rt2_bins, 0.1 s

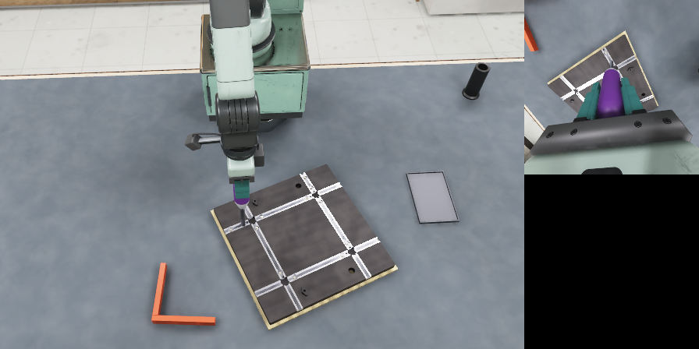R 388 -42 184, 0 0 -100, -100 -4 0, 34. Camera 1001 -31 1071, -58 3 -81, 5 100 0

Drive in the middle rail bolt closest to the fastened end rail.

0 128 128 127 128 128 128 189
